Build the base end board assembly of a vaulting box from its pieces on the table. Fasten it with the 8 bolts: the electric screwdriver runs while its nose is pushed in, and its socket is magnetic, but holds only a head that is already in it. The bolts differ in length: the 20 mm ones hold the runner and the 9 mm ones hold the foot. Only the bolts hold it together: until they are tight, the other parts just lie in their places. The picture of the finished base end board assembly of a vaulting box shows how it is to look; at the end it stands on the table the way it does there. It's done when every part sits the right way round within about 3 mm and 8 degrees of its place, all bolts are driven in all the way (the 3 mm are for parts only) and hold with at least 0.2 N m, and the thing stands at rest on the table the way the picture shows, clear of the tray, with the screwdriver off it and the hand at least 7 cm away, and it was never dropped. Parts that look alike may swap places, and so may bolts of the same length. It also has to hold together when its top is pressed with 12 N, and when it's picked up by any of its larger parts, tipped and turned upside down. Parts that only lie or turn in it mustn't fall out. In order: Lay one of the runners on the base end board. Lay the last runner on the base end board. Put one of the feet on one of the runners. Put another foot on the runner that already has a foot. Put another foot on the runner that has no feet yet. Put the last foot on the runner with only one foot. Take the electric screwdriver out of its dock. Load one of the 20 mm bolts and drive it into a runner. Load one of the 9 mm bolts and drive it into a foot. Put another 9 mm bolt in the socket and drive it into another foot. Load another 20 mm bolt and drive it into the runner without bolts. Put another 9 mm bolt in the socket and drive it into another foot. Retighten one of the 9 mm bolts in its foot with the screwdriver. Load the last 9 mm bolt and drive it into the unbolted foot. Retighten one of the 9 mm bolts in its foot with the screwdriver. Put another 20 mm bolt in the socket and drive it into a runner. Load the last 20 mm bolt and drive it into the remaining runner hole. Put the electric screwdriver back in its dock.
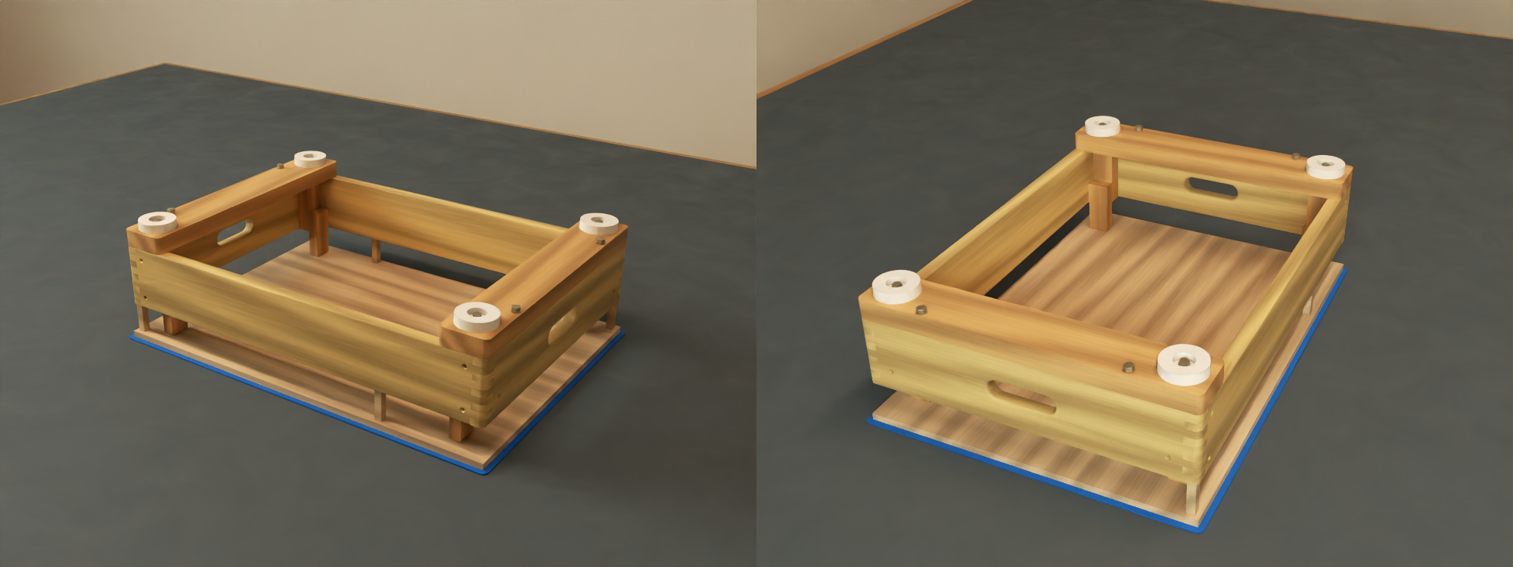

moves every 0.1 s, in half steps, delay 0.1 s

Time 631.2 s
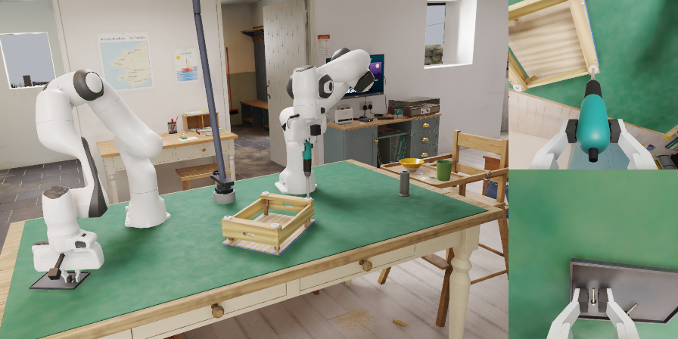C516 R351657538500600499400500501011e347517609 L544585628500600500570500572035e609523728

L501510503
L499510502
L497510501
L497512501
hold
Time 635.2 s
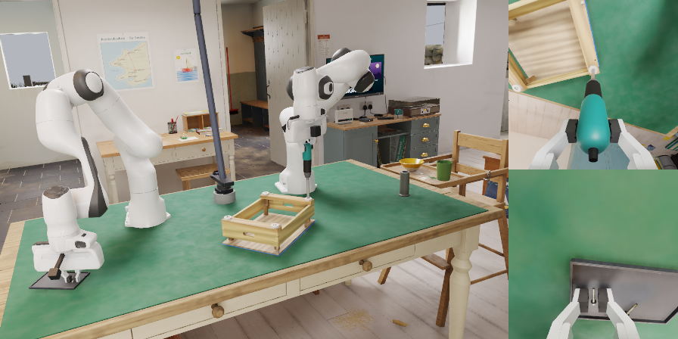C516 R351657538500600499400500501011e347517609 L544586628500600500570500572035e609523728

hold
R500500500500500500489 L499504502
L499496502
L499494502
L500496500
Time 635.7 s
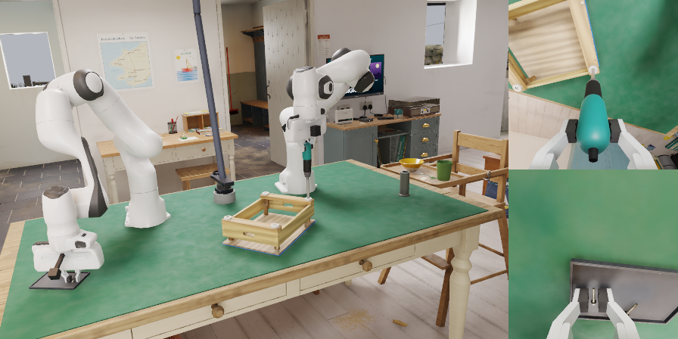C516 R351657538500600499400500501003e347517609 L544585628500600500570500572035e609523728

L500496500
L500494500
L500484500
L501470498e492492504
R500498500 L501464498
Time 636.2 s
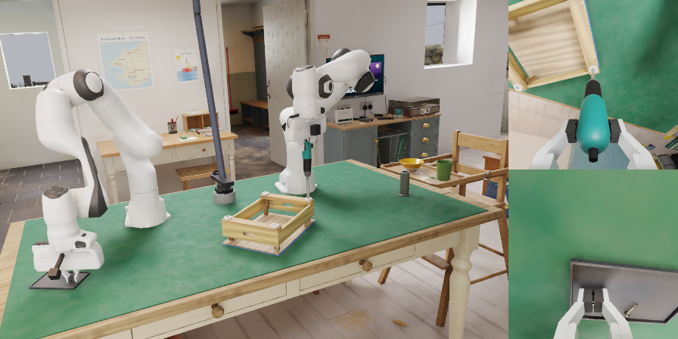C516 R351657538500600499400500501002e347517609 L544583628500600500570500571035e609522729

R500496500 L501466498
R500490500 L500474500
R499484502
R498478499
R498476499
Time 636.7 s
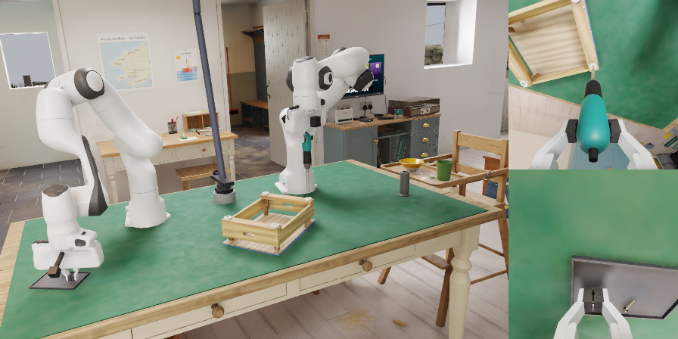C516 R351654539500600499400500501002e348515611 L544577628500600500570500572035e608522729

R500482500
hold
R500498500
hold
hold
hold
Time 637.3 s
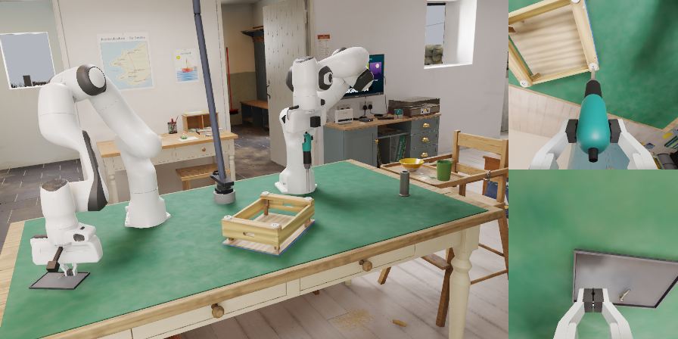C516 R351651538500600499400500501002e348514612 L544578628500600500570500572035e608522729

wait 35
L496492499
L487484493
L469480485
L445488476
L423494466
L412500461
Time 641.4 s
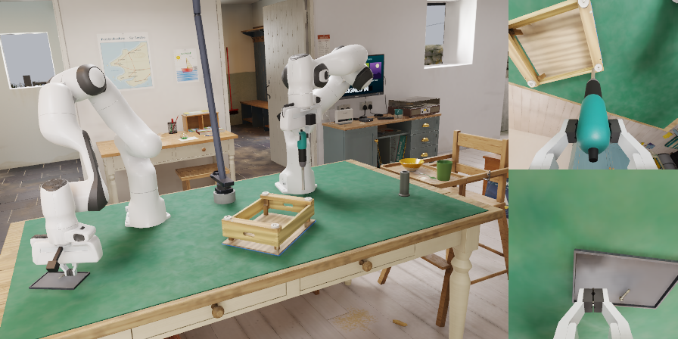C516 R351651538500600499400500501002e348514612 L536575624500600500570500572035e604517720

L408498459e444462431
L408498459
L407496457
L408496455
L404496453
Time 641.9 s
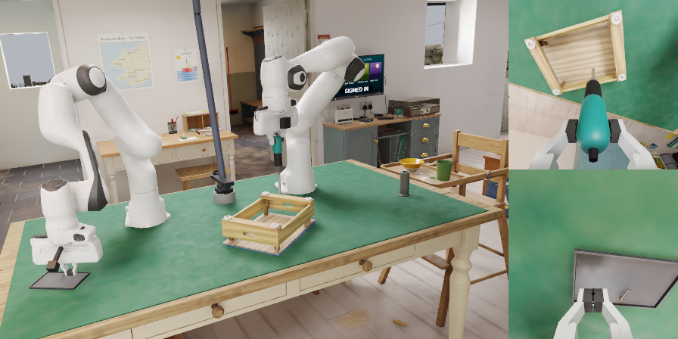C516 R351651538500600499400500501002e348514612 L512575613500600500570500572035e587508702

L404496453
L406498454
L407496452
L407498452
L409500457
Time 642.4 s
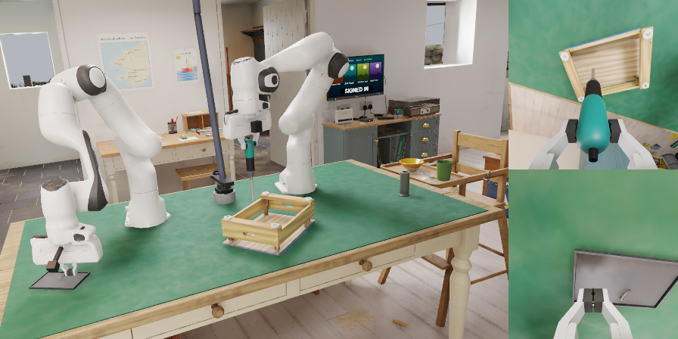C516 R351651538500600499400500501002e348514612 L487574601500600501570499572035e565507686

L418504463
L431504467
L454508475
L477514488
L493516495
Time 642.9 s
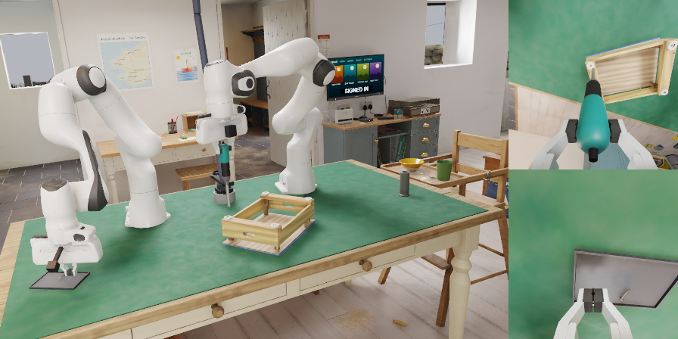C516 R351651538500600499400500501002e348514612 L469576593500600500570500572035e555512676

hold
L501502498
R500500500
hold
hold
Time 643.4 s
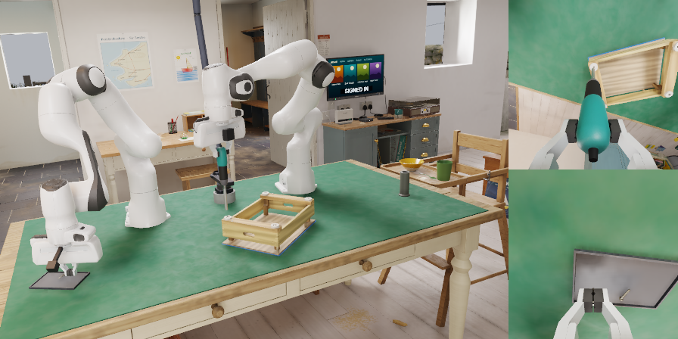C516 R351651538500600499400500501002e348514612 L469578593500600500570500572035e555512675

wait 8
L502508501
L504522501
L504528499
L503522499
L500514500
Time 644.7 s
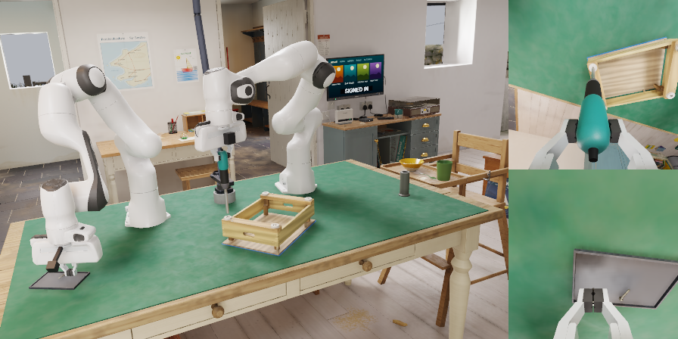C516 R351651538500600499400500501002e348514612 L470582593500600500570500572035e556513674

hold
L500500500
hold
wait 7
L498500499
L497502501
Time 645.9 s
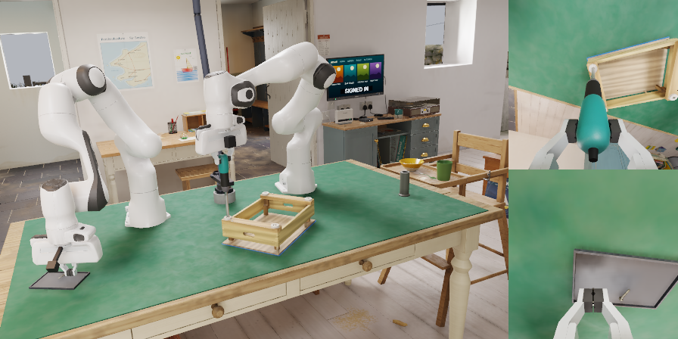C516 R351651538500600499400500501002e348514612 L470584593500600500570500572035e556513674

L497504501
L500504500
L500504500
L500504500
L497504501
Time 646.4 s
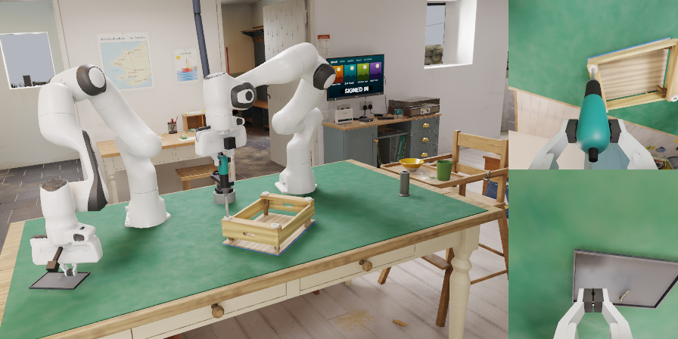C516 R351651538500600499400500501002e348514612 L469585593500600500570500572035e555514674

L497506501
L498508499
L500510500
L500510500
L500512500
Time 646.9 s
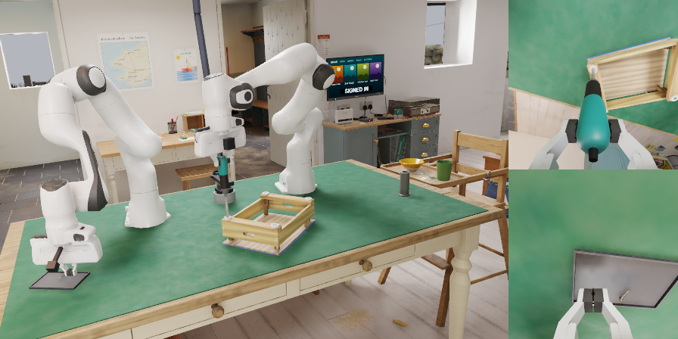C516 R351651538500600499400500501002e348514612 L469585593501600500570500572035e555514674

hold
L502510501
hold
hold
hold
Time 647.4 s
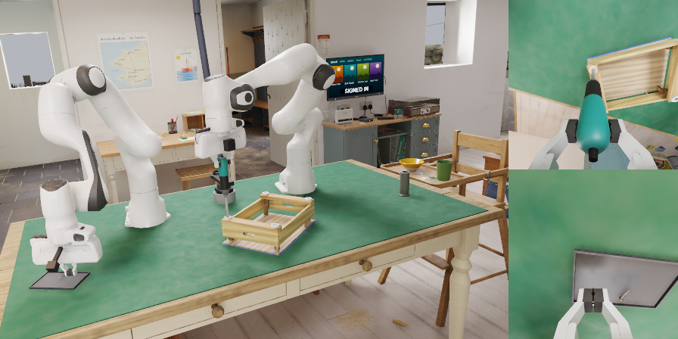C516 R351651538500600499400500501002e348514612 L469586593500600500569500572035e555514673

L500508500
hold
hold
hold
hold
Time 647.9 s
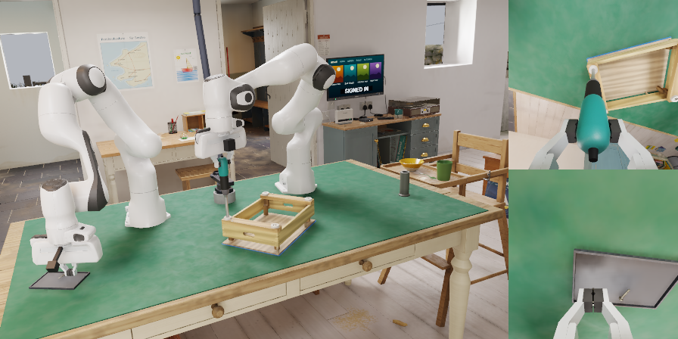C516 R351651538500600499400500501002e348514612 L469586593501600500570500572035e555514673

hold
hold
hold
hold
hold
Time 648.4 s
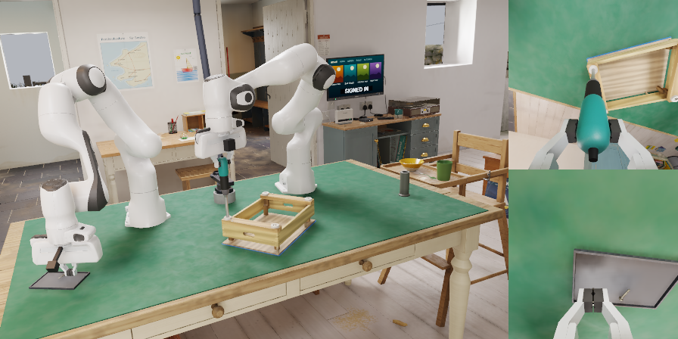C516 R351651538500600499400500501002e348514612 L469586593501600500570500572035e555514673

hold
hold
hold
hold
hold
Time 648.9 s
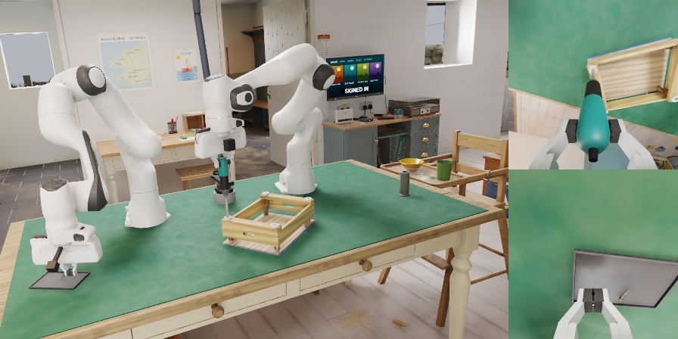C516 R351651538500600499400500501002e348514612 L469586593501600500570500572035e555514673

hold
hold
hold
hold
hold
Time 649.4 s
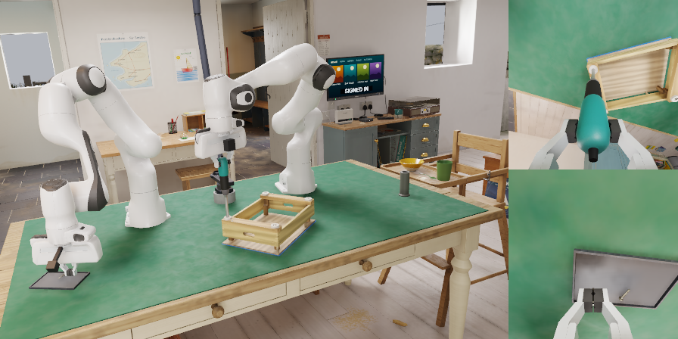C516 R351651538500600499400500501002e348514612 L469586593501600500570500572035e555514673

L500502500
L500496500
L500494500
L502496501
L500494500
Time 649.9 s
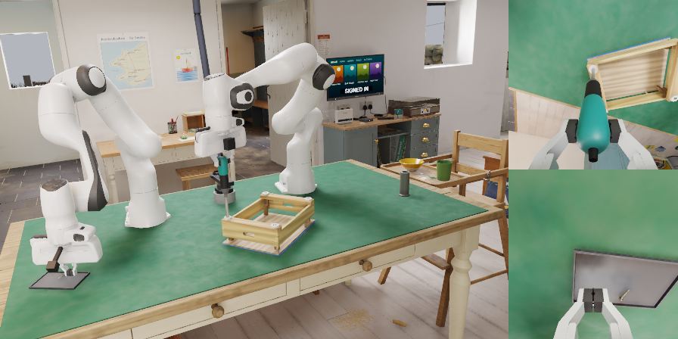C516 R351651538500600499400500501002e348514612 L469585593500600500570500572035e555514674

L500490500
L499476502
L499464502
L500464500
L501470498
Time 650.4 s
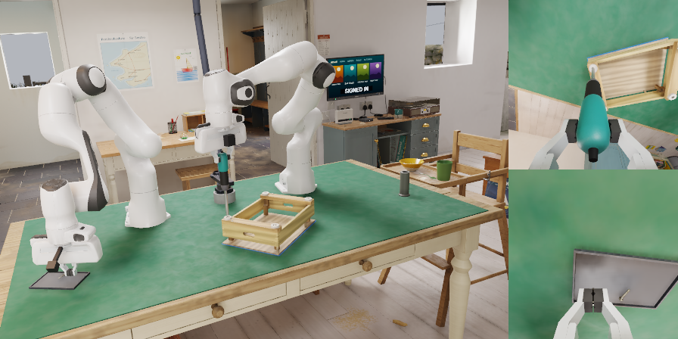C516 R351651538500600499400500501002e348514612 L469580593500600499570501572035e555512675

L501482498
hold
hold
hold
hold
hold
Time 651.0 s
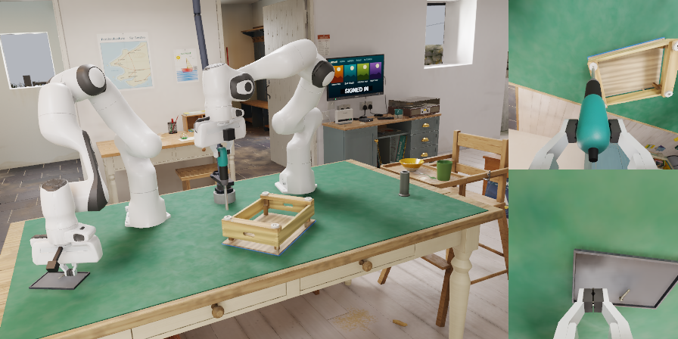C516 R351651538500600499400500501002e348514612 L469578593500600500570500572035e555512676

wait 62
R500494500 L497492501500498500500
R502480501 L496478501500496500500e498500499
R509464505503504497500 L484458503500492500500
R532454518507512486500 L464442506500480500500
R554452532512520477500 L441428511500470500500
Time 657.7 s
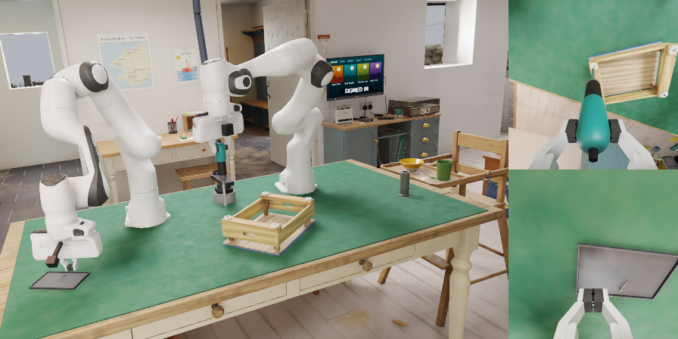C516 R354645540504600501400504505002e350509617 L466570593500600500564500577035e552511676

R574458543518526468500e506474544 L432424512498464499500
R584466551523530464500 L433428510498464499500
R588470557528532463500 L439438510498470499500
R590470557530532464500e503486529 L456456506500476500500
R590470557532530464500 L474488501500486500500
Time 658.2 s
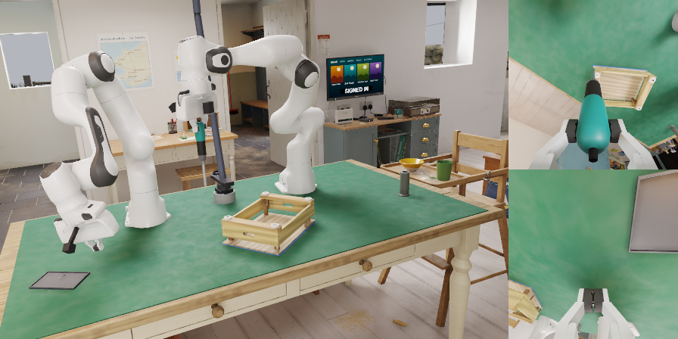C516 R375635553535593515411528535002e353503627 L450553596500600500538500592035e538513675

R589470555532528463500 L490512499
R588470557536528464500
R586470556537526466500e487500512
R586470556539524467500
R585470553541522468500 L498498499
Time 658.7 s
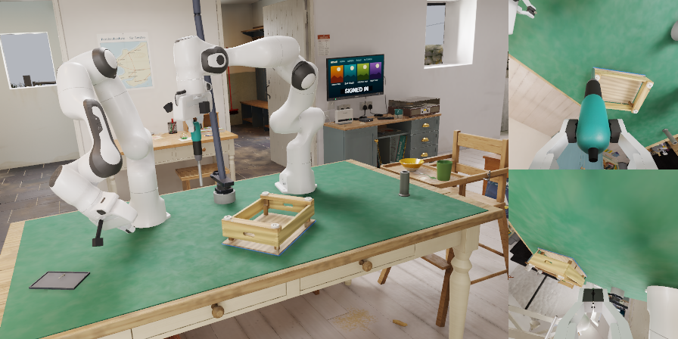C516 R398628567565571528433536565002e352502631 L449555596501600500536500593035e538513674

R587468554543520468500
R588466552545518469500
R590464553545518469500e459522490
R590464551547514470500
R591464549546512472500
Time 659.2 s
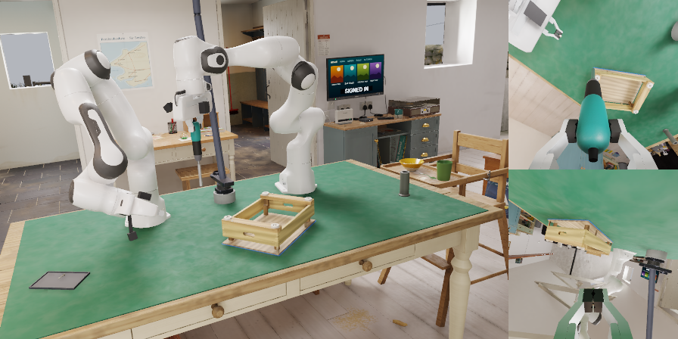C516 R421619581585537537454520586002e345506629 L448555596501600500536500593035e538513674

R589466548543510473500
R588474546538506477500
R581484541529502483500e473540457
R568494535516502491500
R554500527508502496500
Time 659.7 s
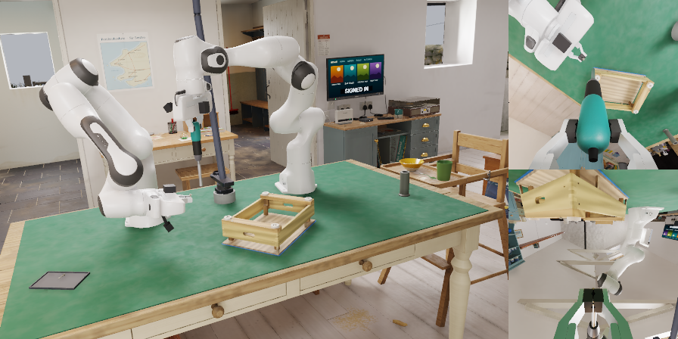C516 R443614592591511540460501592002e338515619 L448555596501600500537500593035e537513674

R540502520
R526500511
R513500505
hold
hold
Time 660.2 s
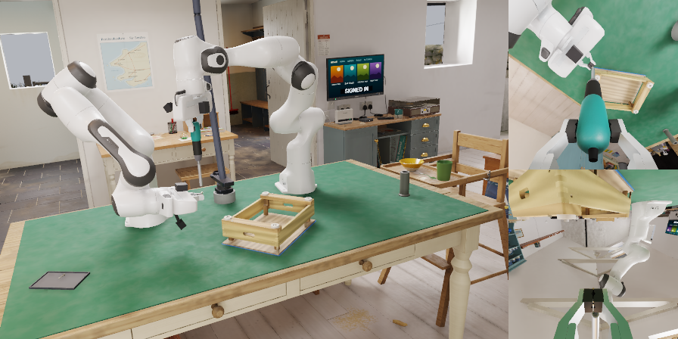C516 R449614595591510539460500592002e339517616 L448555596501600500536500593035e537513674

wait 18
L500502500500498500500
L501510498500496500500
L501518496500494500500
L501520496
L502516501
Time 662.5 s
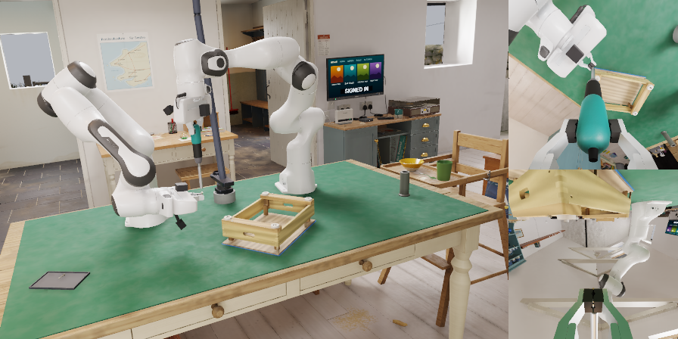C516 R449614595591510539460500592002e339517616 L448559595501600500533500594035e538514674

L502508501
L502502501
hold
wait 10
L501500498
L499500497
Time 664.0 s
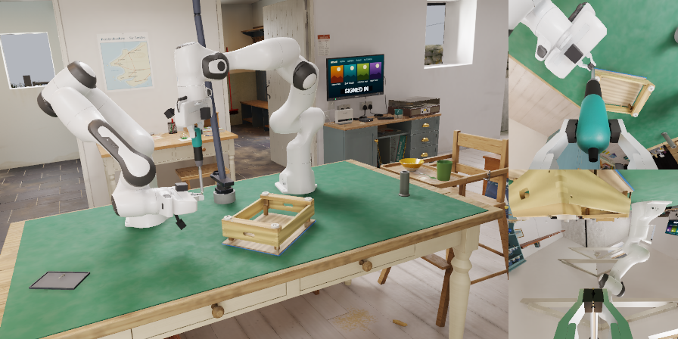C516 R449614595591510539460500592002e339517616 L449560595501600500534500594035e538513674

L499502497500504500500
L498502499500518500500
L500502500500530500500
L500502500500534500500
R500498500 L500500500500534500500e510508491
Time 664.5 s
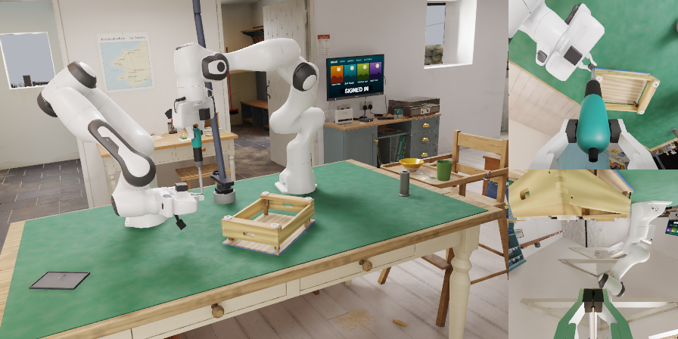C516 R449614595591510539460500592002e339517616 L449561595500600500548500588035e539514673

L500500500500534500500
L501502498500536500500
L501502498500536500500
L501502498500528500500
L500502500500514500500
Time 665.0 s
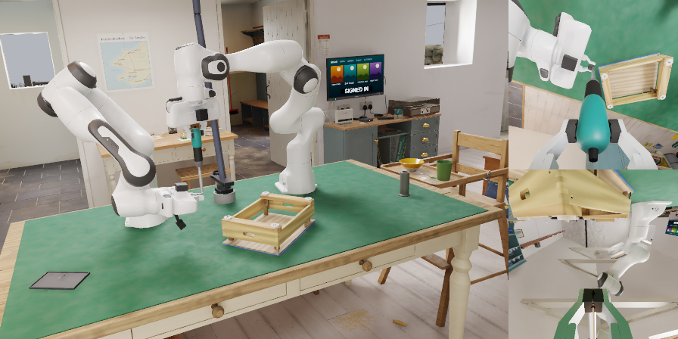C516 R449614595591510539460500592002e339517616 L449561595500600499573500568035e541516671

L500502500500504500500
hold
hold
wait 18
L499502502500502500500
L499502502500514500500
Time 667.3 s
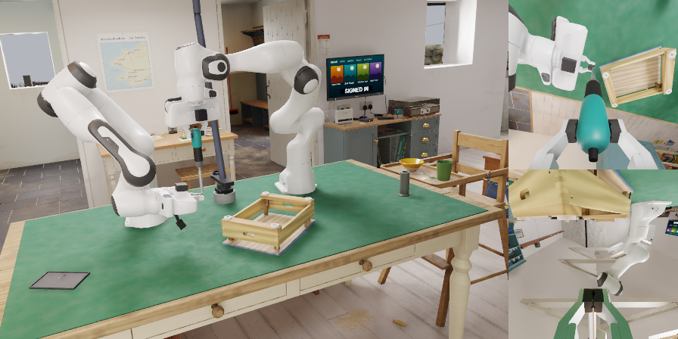C516 R449614595591510539460500592002e339517616 L449561595500600499576500565035e541516671

L497502503500526500500
L497502501500534500500
L497502501500536500500
L499502502500536500500
L499502502500534500500
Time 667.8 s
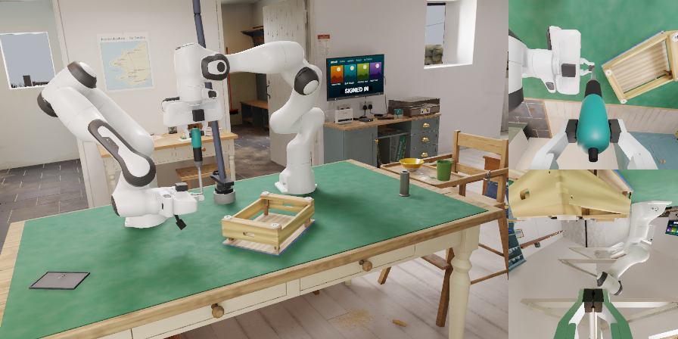C516 R449614595591510539460500592002e339517616 L448561595500600499590500543035e541517670

L499500502502534501500
L500500500502534501500
L500502500500522500500
L500502500500508500500
hold
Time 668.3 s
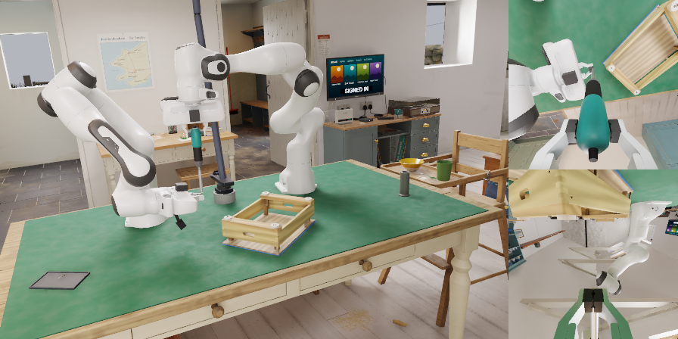C516 R449614595591510539460500592002e339517616 L448561595500600499598500519035e542518669

hold
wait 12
L500502500500502500500
L501502498500514500500
L499502497500526500500
L499500497500534500500e506512489
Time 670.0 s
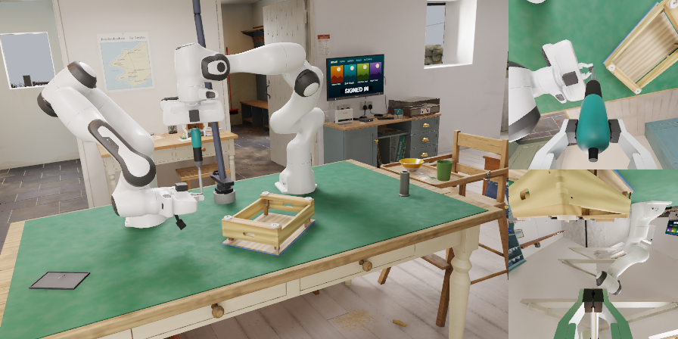C516 R449614595591510539460500592002e339517616 L448561595500600500599500512035e542518668

L500500500500536500500
L501502498500536500500
L501502498500534500500
L498502499500534500500
L497498501500532500500
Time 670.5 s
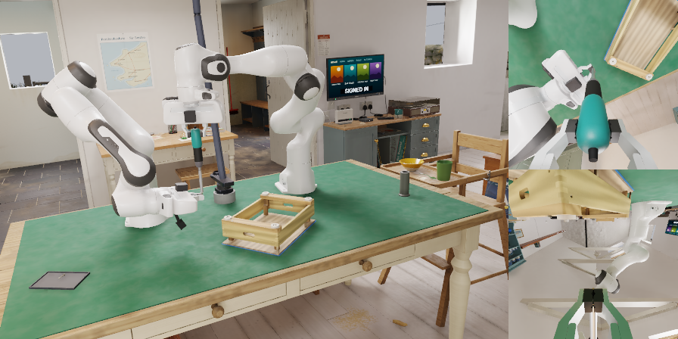C516 R449614595591510539460500592001e339517616 L449561595500600500598500480035e543521666

L497498501500522500500
L500500500
hold
hold
hold
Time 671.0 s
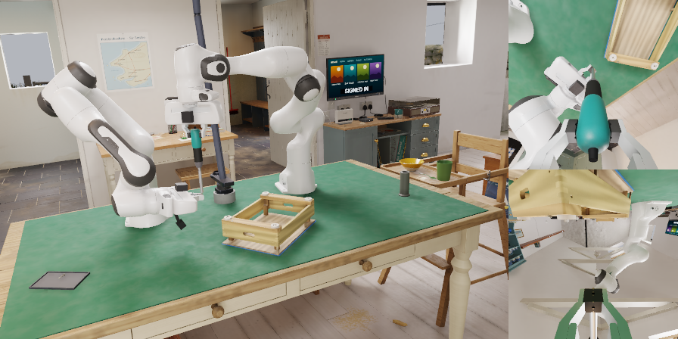C516 R449614595591510539460500592001e339517616 L448561595500600500594500467035e543521666

hold
hold
hold
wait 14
R500500500500500500516
hold
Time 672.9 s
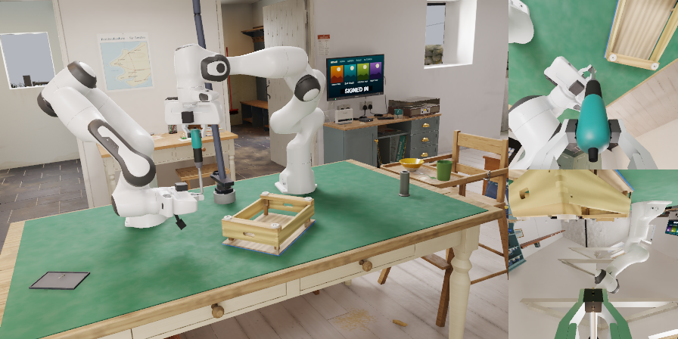C516 R449614595591510539460500592000e339517616 L448561595500600500594500467035e543521666

hold
hold
R494500498 L504496501
R480498491 L514490507
R460498480497500501500 L533488514
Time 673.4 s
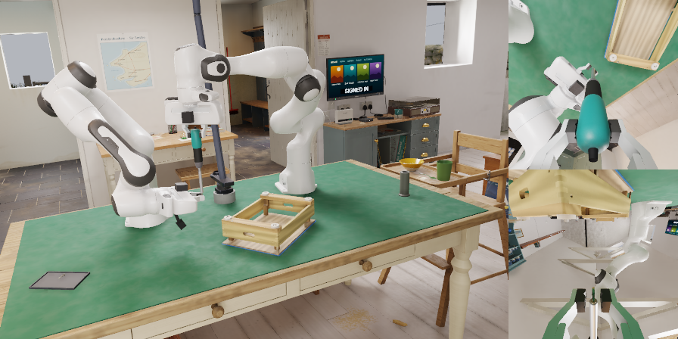C516 R448614595591510540460500592016e339516617 L449561595500600500594500467035e545520667

R436498471494500504500 L561496526e568478524
R419504465490498509503 L585508534
R408514459483498517500e518466545 L598514541
R405522458474496525497 L600516546502500501500
R402526459470494530500 L600514546
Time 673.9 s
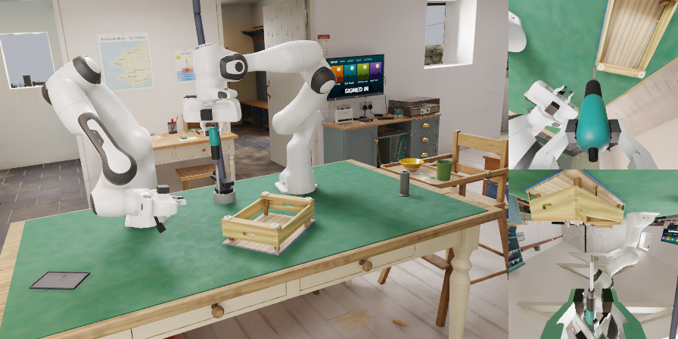C516 R429615586590522538460505591019e342508628 L468562603500600499594500467035e566514677

R402526459469494534500 L601510544
R403526455467492533500e552466527 L602508542
R404528453467490535500 L602508540
R401532455468490536500 L604510543
R399532456470490536500e528488504 L606512544
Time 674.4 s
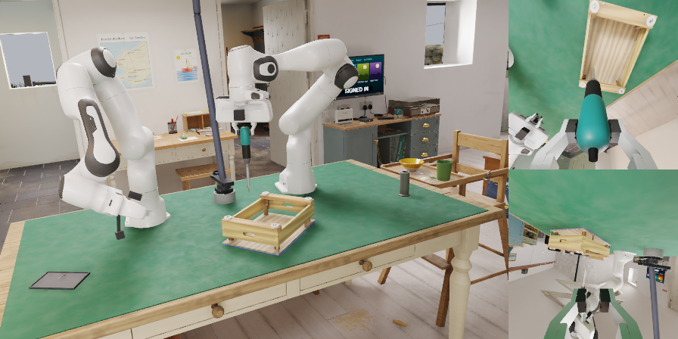C516 R403622575576557532450518585015e355500634 L494565614499600499594500467035e590516692

R396532457470488536503 L606512542
R399530456470486536500 L604512541
R403528455472486539500 L604514541
R404528453473486539494 L600514542
R401528450473484539500e487508489 L598512541
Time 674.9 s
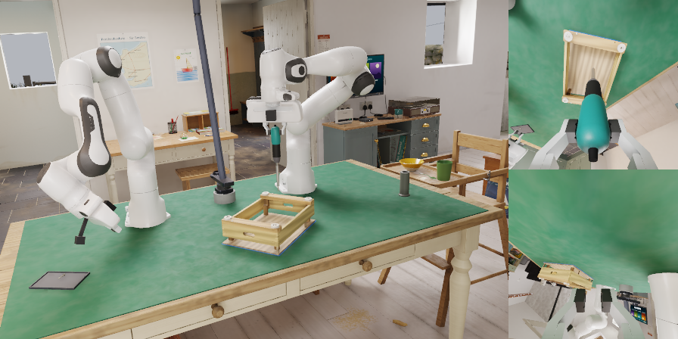C516 R376630564550584522435520573018e357500633 L521569625500600499594500467035e610527710

R398528451473484539496 L589514536
R398526451475484540500 L575522528
R400524454478484539500 L551528522
R399524456478482539500 L526528516
R410528460479484535500 L508522507
